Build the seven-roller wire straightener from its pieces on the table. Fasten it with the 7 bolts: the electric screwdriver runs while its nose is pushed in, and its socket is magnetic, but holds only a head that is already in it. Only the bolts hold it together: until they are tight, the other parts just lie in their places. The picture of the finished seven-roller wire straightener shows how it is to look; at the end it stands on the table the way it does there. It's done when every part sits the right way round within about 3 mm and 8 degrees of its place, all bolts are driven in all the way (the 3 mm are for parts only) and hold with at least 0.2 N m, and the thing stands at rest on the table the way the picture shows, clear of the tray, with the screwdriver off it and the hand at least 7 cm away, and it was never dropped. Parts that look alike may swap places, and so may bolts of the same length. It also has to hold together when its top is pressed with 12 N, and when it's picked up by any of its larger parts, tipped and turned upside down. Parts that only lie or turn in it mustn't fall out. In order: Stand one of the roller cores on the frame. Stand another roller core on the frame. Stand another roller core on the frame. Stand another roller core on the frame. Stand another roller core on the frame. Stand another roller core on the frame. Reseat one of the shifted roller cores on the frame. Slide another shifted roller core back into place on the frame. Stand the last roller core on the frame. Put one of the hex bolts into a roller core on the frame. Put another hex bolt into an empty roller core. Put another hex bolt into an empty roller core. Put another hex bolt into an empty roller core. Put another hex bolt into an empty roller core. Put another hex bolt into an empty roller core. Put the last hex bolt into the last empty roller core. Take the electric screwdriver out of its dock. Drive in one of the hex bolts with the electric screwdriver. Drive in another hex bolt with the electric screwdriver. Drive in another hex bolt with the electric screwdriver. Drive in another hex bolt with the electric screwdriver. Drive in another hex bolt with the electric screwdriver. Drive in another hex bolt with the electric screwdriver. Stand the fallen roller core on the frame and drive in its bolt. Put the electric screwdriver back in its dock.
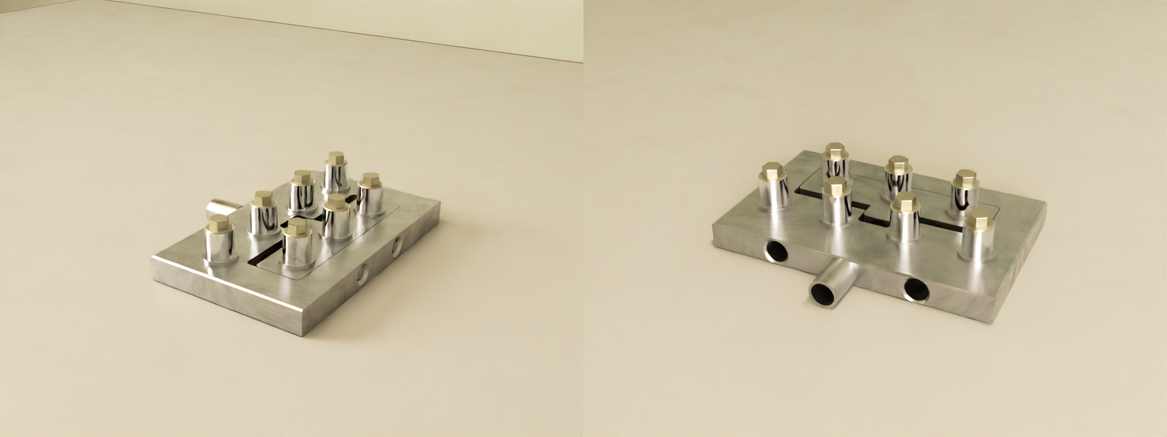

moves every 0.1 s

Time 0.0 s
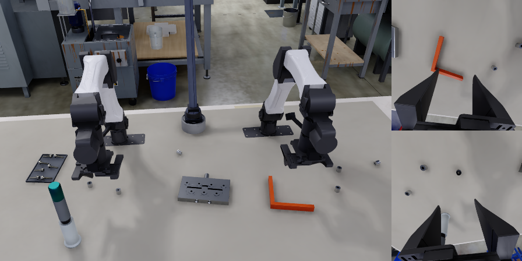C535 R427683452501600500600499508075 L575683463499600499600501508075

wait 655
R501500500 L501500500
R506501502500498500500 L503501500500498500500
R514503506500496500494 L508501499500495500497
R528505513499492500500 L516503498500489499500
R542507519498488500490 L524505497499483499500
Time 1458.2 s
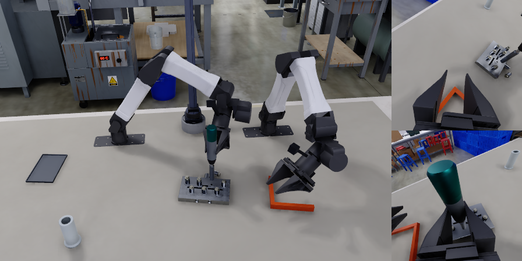C535 R507672461474546415404490525030 L551686440432564465455500589040

R500511502
R500507501
R500502499
hold
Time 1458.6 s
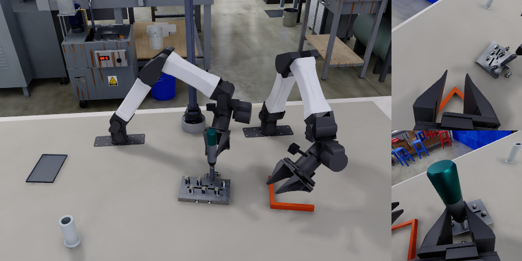C535 R507675462474551418404489524030 L551686440432564465455500589040

R500497498497499502500
hold
R501496498
hold
hold
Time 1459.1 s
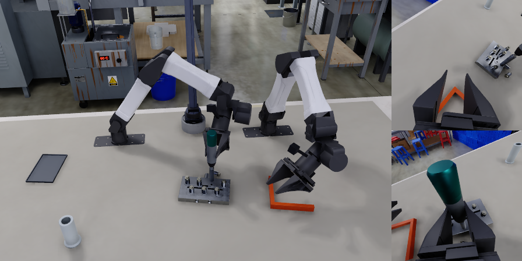C535 R507676462474551418404489524030 L551686440432564465455500589040

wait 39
R500492498
R500490497495500501500
R500487497494500501500
R500482496492500501500
R499478496490500501500
R498474495487500502500
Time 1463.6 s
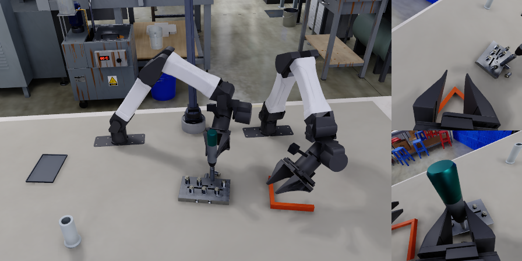C535 R508675461474550417403489523030 L551686440432564465455500589040

R498470495486501502500
R498468495485501501500
R497467496485501501500
R497469496
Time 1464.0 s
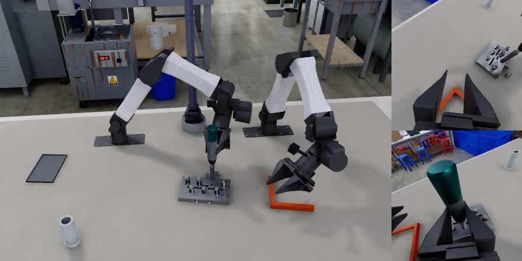C535 R508671461474544414403490524030 L551686440432564465455500589040

R497470497488501501500
R498472497
R498474497
R498476497
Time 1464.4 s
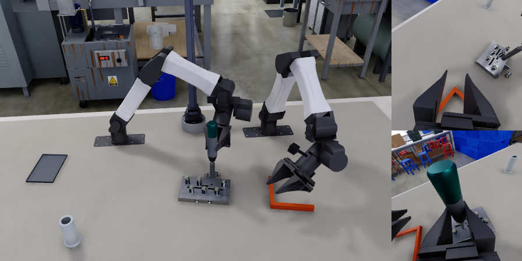C535 R508668460474541413404491525030 L551686440432564465455500589040

R498478497
hold
hold
hold
hold
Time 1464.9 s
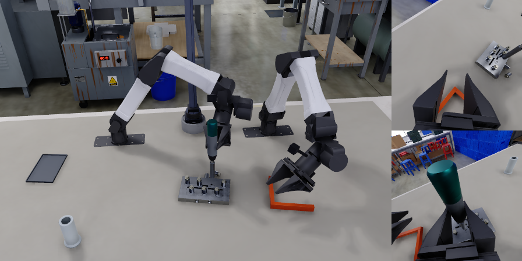C535 R508666460473541413404491525030 L551686440432564465455500589040

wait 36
R498485499
R499486500
R499488501
R499491502
hold
R499492501
hold
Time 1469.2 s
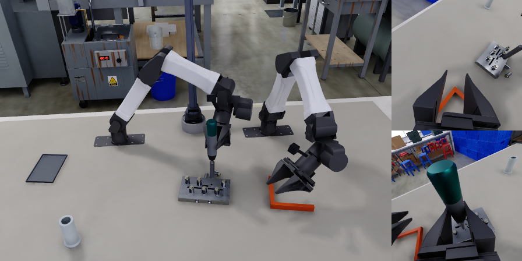C535 R508667461474541412404492525030 L551686440432564465455500589040

hold
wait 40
R499490499
R499491499
R499492499
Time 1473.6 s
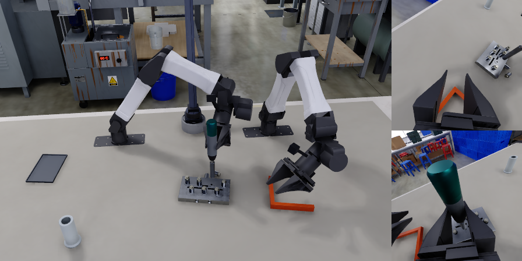C535 R508667461474541412404492525030 L551686440432564465455500589040

R500493499
R500494499
R501494499
R501494499494500501500
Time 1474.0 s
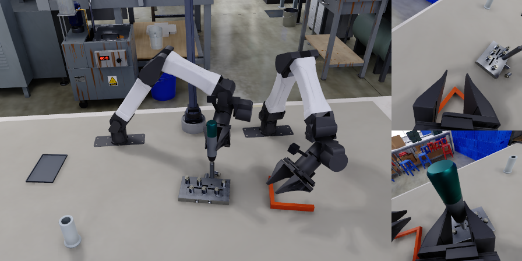C535 R508668461473541413404491525030 L551686440432564465455500589040

R501496499495500501500
R501498499496500501500
R501499499497500501500
R501498499498500500500
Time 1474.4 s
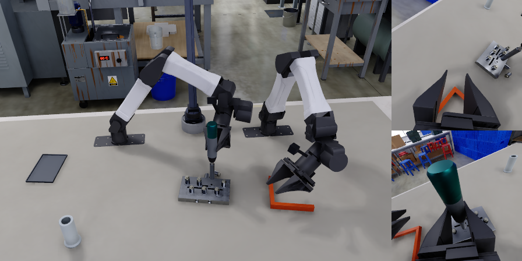C535 R508669461473541413404491525030 L551686440432564465455500589040

R500497499
R499496498
R499495498
R499493498
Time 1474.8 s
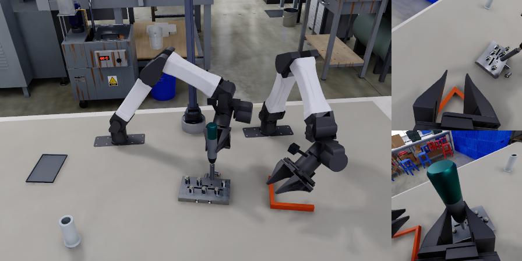C535 R508670461473541413404491526030 L551686440432564465455500589040

hold
R498492499498499501500
R498498500501499500500
R499505501504500500500
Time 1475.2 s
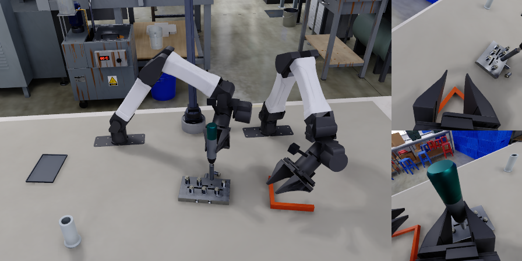C535 R507670461473542413404490525030 L551686440432564465455500589040

R500511502507500500500
R501514503508500499500
R501512502
hold
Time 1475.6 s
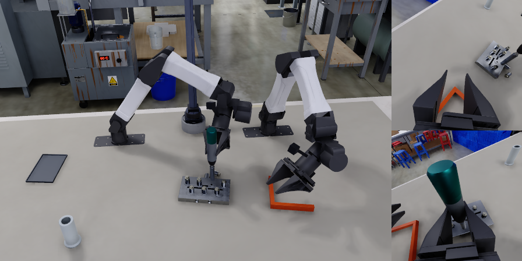C535 R507675462474549417404490525030 L551686440432564465455500589040

hold
R501499498499499502500
hold
R501497498497499502500
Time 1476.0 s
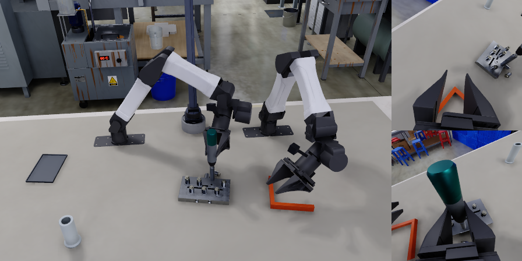C535 R507676462474551418404489524030 L551686440432564465455500589040

hold
hold
hold
hold
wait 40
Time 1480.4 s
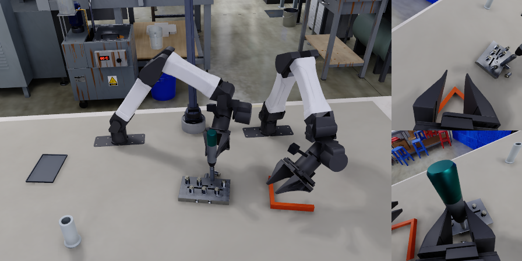C535 R508676462474551418404489524030 L551686440432564465455500589040

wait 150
R500493498
R500492497496500501500
R500489497495500501500
R500486496493500502500
R500482496491500502500
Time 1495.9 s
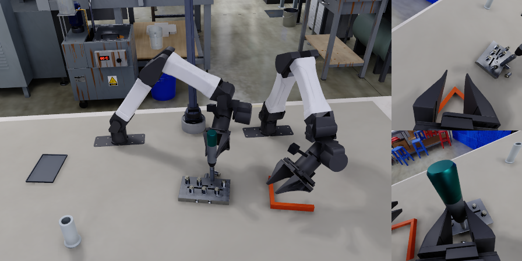C535 R508676462474551418404489524030 L551686440432564465455500589040

R499478495489500502500
R499474495487500503500
R498471495486500502500
R498468495486501502500
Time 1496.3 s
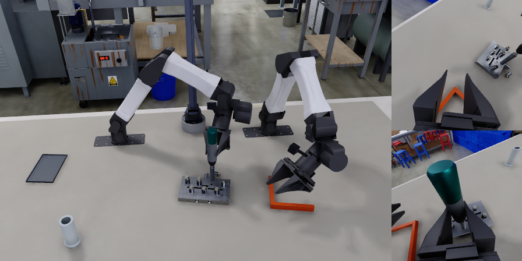C535 R508674461474548416404489524030 L551686440432564465455500589040

R498467496486501502500
R498465496
R497466497489501502500
R497467498
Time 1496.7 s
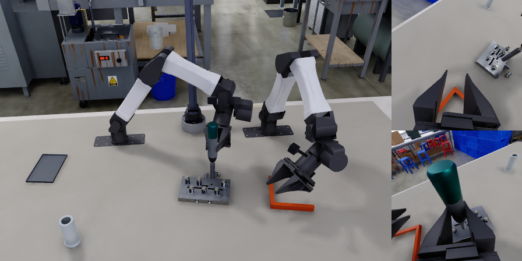C535 R508668460473542413404491525030 L551686440432564465455500589040

R497467498
R497468499
R496469499
R492473499
